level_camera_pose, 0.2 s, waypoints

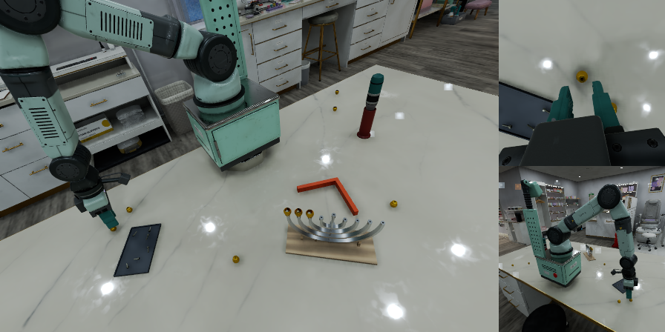R -507 523 386, -11 99 -8, -60 0 80, 29. Camera 1330, -10 68 72, 99 15 0
R373631346489599492440500580029

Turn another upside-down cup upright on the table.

R373634346489599491440500580029
